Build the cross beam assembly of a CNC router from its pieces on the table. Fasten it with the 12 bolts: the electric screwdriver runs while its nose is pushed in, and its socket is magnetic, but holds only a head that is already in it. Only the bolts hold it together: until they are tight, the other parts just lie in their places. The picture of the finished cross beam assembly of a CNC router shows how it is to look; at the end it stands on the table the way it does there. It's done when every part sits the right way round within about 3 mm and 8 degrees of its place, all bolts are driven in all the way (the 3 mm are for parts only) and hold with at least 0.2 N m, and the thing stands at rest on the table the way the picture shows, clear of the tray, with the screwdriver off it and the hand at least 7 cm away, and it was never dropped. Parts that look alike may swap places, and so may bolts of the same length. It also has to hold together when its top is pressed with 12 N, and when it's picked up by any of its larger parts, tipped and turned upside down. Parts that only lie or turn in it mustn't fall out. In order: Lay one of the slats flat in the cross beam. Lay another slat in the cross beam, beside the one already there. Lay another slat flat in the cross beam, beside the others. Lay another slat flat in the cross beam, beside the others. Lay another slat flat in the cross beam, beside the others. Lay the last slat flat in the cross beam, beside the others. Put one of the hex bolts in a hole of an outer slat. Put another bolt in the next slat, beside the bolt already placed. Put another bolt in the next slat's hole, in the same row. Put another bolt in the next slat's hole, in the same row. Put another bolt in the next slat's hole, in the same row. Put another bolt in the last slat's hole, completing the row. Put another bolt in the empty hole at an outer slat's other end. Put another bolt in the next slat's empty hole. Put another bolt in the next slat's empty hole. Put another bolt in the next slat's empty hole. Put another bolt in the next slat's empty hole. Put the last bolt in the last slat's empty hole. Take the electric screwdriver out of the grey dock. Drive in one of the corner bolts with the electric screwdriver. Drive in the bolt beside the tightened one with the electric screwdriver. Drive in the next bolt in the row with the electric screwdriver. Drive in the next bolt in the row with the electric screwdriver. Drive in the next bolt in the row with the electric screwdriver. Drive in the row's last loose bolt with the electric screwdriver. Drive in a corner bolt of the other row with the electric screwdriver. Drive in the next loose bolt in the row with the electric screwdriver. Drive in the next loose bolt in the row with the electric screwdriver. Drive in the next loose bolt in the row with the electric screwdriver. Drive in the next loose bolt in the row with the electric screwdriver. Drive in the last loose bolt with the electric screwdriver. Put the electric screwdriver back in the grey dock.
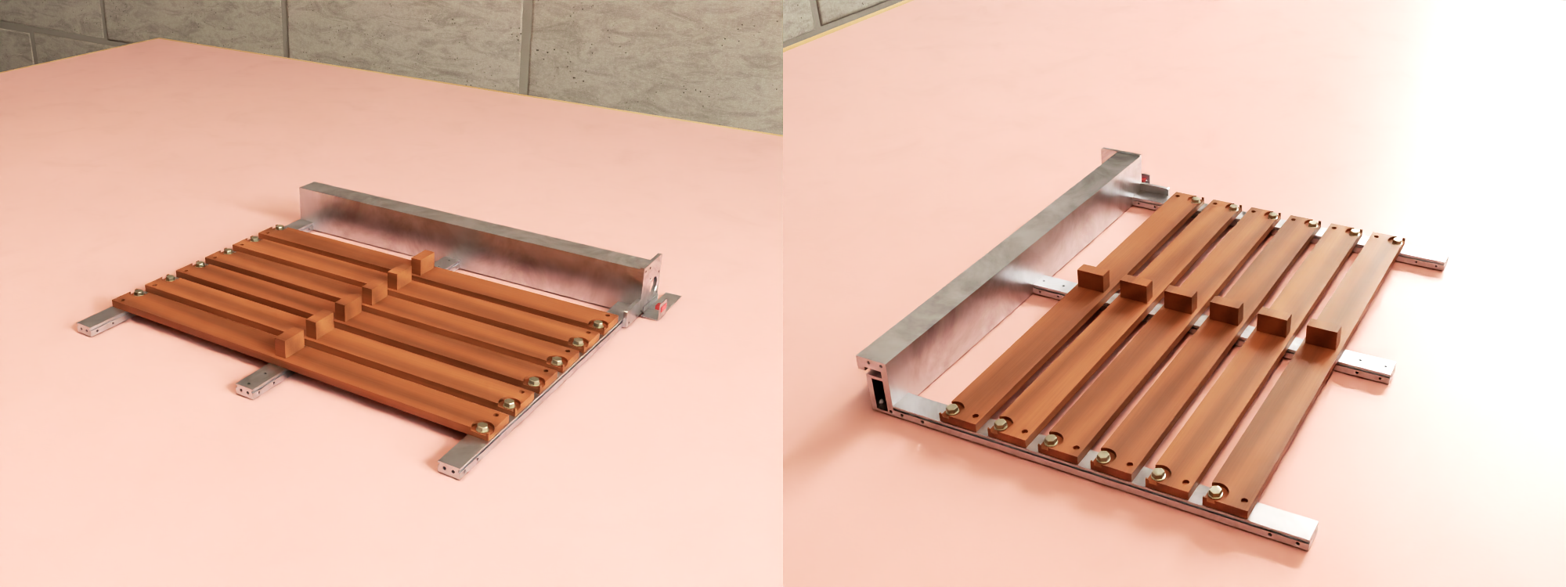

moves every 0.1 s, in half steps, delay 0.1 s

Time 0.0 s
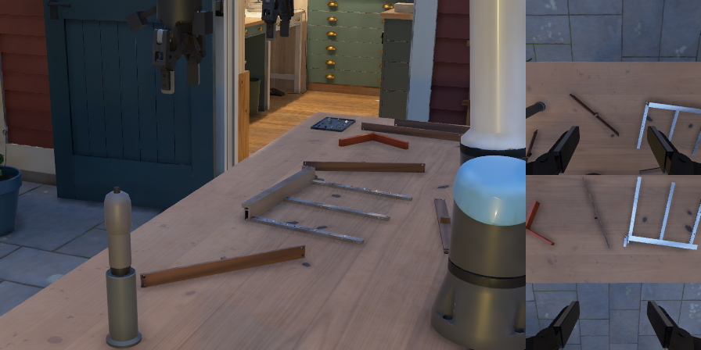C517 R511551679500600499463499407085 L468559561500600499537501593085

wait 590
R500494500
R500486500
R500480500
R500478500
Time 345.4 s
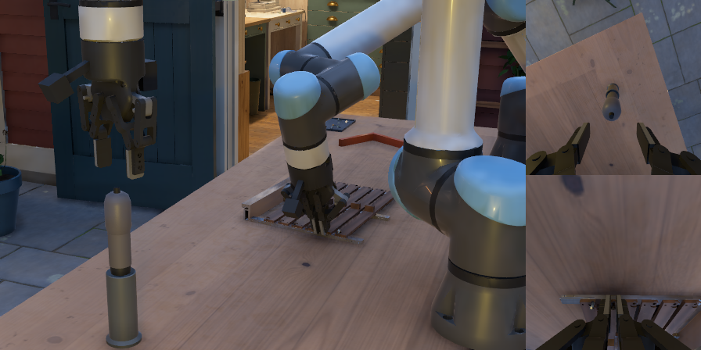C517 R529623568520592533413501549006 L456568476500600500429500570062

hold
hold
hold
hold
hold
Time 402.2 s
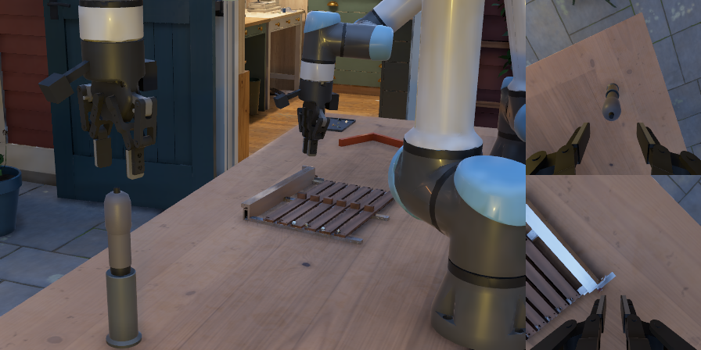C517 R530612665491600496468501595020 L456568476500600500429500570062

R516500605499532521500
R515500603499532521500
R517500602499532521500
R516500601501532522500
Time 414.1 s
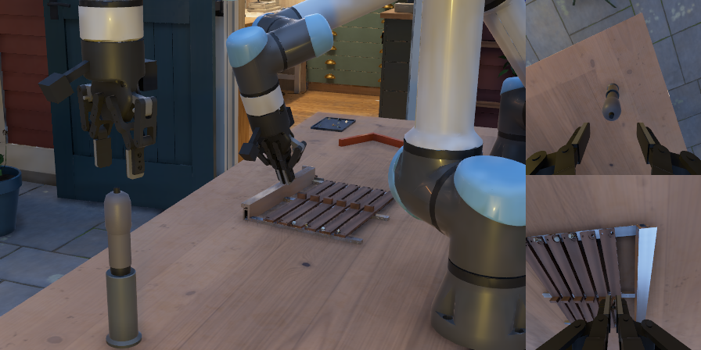C517 R514611600528593525419509557006 L456568476500600500429501570062

R486516423506488495500
R487522444503492496500
R492526464501496497500
R493524481
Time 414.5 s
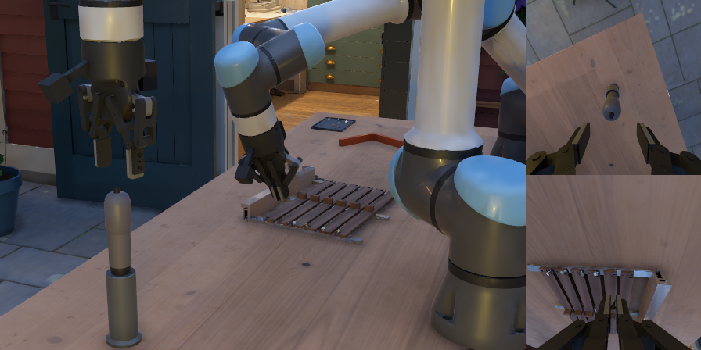C517 R511614583528590532414509550006 L456568476500600500429501570062

R497518493500500500500
R497510499
hold
hold
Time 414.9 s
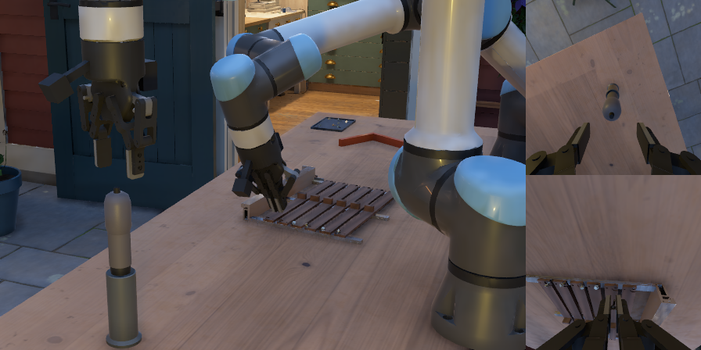C517 R510618580529590533413510549006 L456568476500600500429500570062

hold
hold
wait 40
R500506500
R499510498
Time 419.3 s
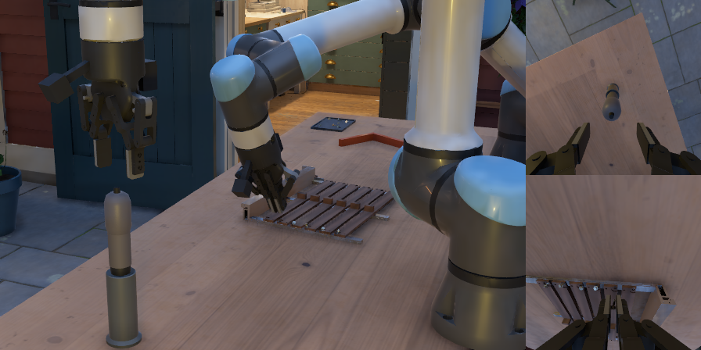C517 R510618580529590532413510549006 L456568476500600500429500570062

R499512498
R499510498
R500512500
R500512500
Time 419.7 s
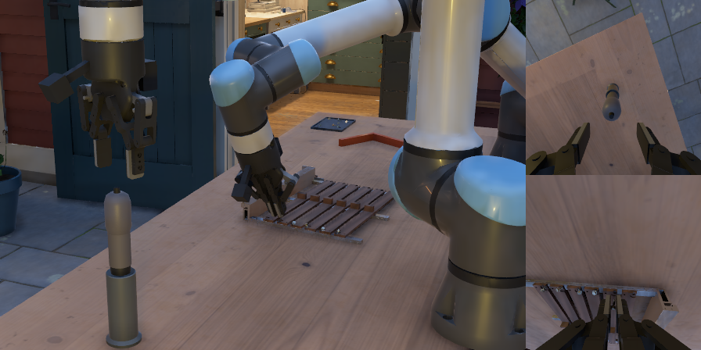C517 R510620580529590533413510549006 L456568476500600500429500570062

R498508501
R497504499
hold
R500502500
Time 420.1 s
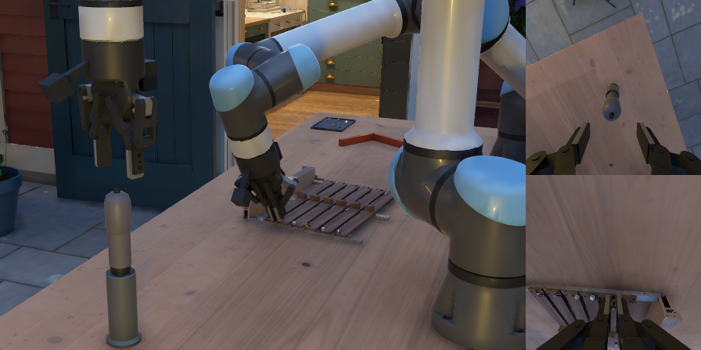C517 R509622580529590533413510549006 L456568476500600500429500570062

R500502500
R500504500
hold
R502502499
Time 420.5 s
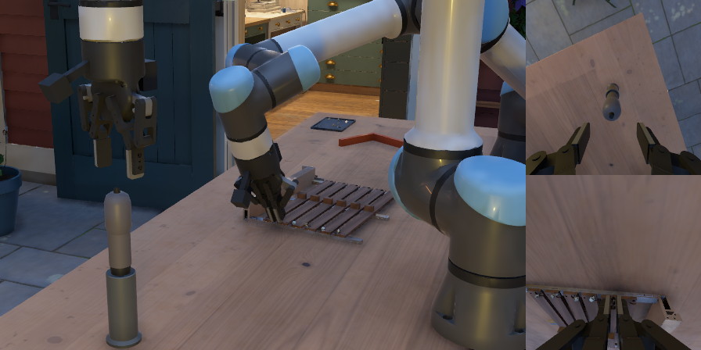C517 R509622580529590533413510549006 L456568476500600500429500570062

R500504500
R500506500
R500500500
hold
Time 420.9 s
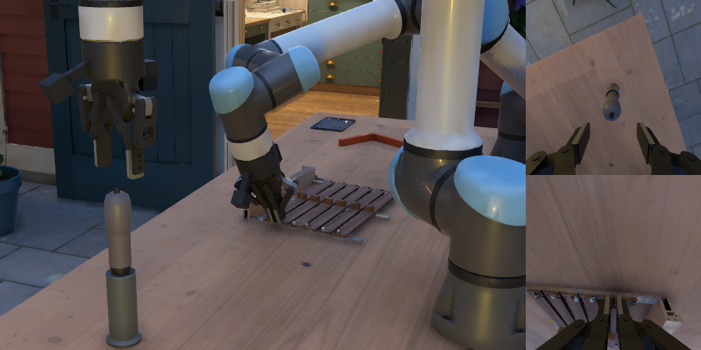C517 R510622580529590533413510549006 L456568476500600500429500570062

hold
hold
hold
hold
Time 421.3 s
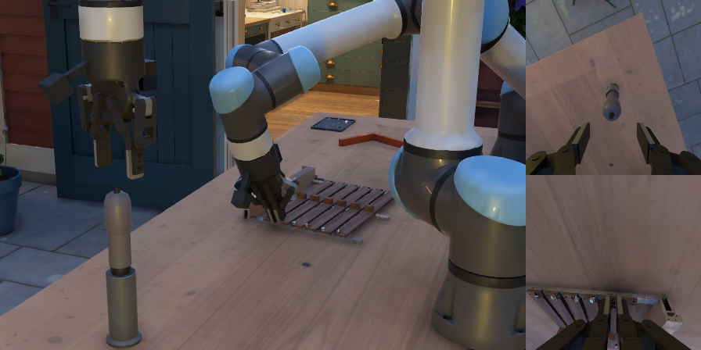C517 R510623580529590533413510549006 L456568476500600500429500570062

hold
hold
R500498500
R500496500
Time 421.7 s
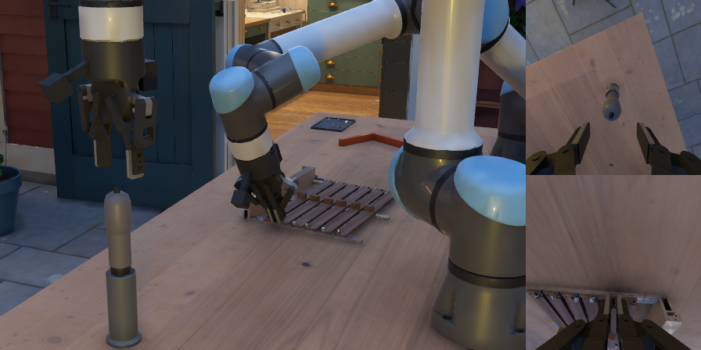C517 R510622580529590533413510549006 L456568476500600500429500570062

hold
R503498501
R503502501
hold
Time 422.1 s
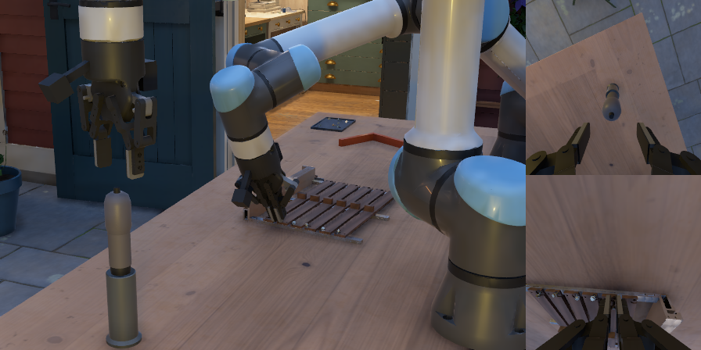C517 R510622580529590533413510549006 L456568476500600500429500570062

R500504500
hold
R502504499
R502504499
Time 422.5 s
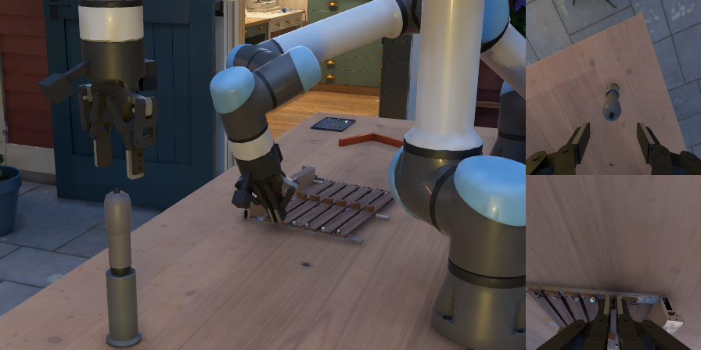C517 R510623580529590533413510549006 L456568476500600500429500570062

R500504500
R500504500
hold
hold
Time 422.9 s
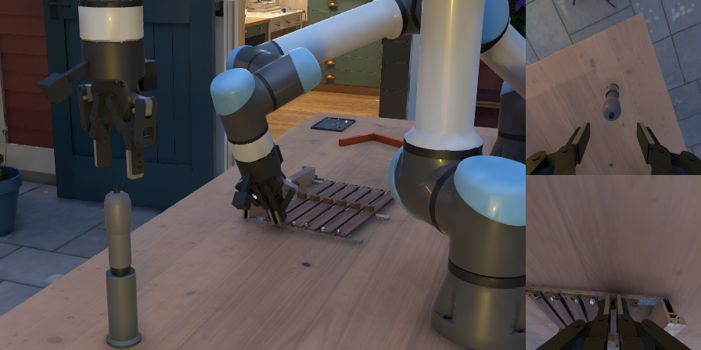C517 R510623580529590533413510549006 L456568476500600500429500570062

R500500500
hold
hold
hold
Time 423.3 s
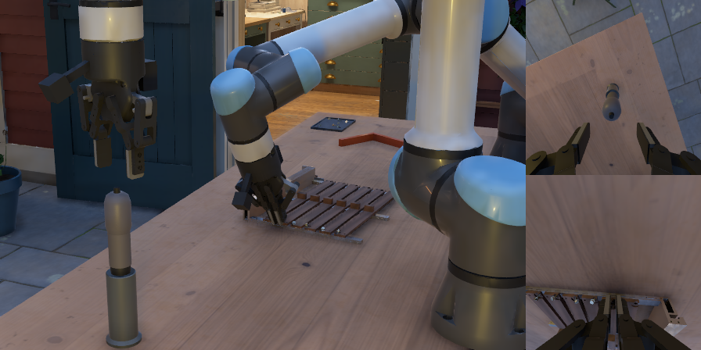C517 R510623580529590533413510549006 L456568476500600500429500570062

hold
hold
hold
hold
hold
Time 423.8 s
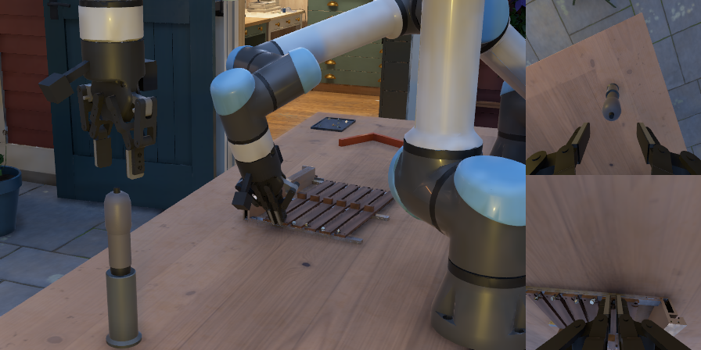C517 R510623580529590533413510549006 L456568476500600500429500570062

hold
hold
hold
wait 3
R500498500
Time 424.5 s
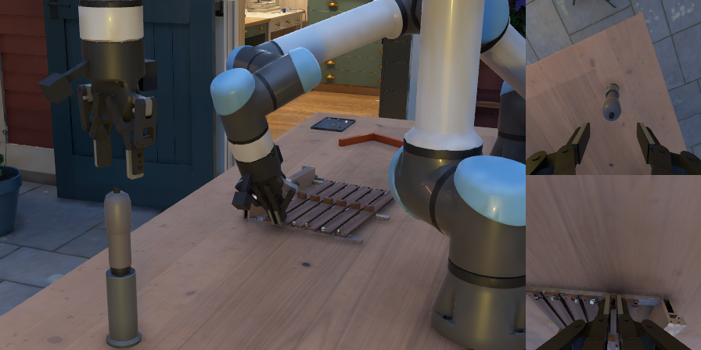C517 R510623580529590533413510549006 L456568476500600500429500570062

hold
hold
R501500502500500500514
R501500502500500500506
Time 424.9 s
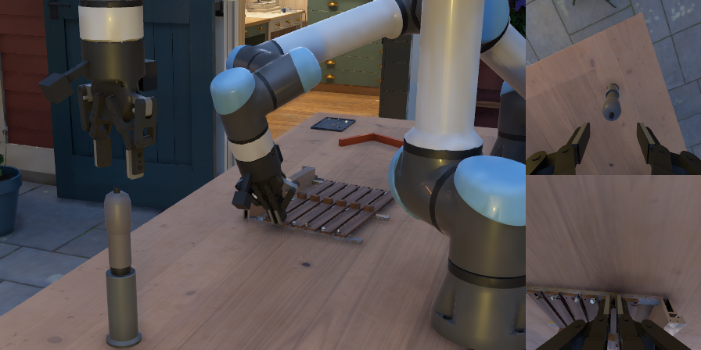C517 R510623580529590533413510549006 L456568476500600500429500570062

hold
hold
R499498498
R499492498
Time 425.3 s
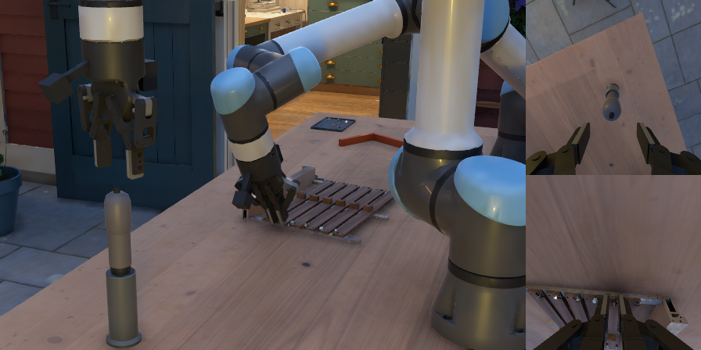C517 R510623580529590532413510549012 L456568476500600500429500570062

R500484500
R498478501
R500472504
R505466524
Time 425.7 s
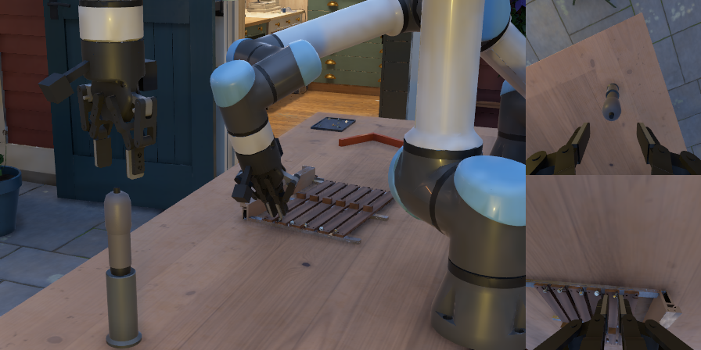C517 R510619580528590532413510549012 L456568476500600500429500570062

R509460547497500504500
R514466573494500505500
R518476591492500506500
R520490603491500509500
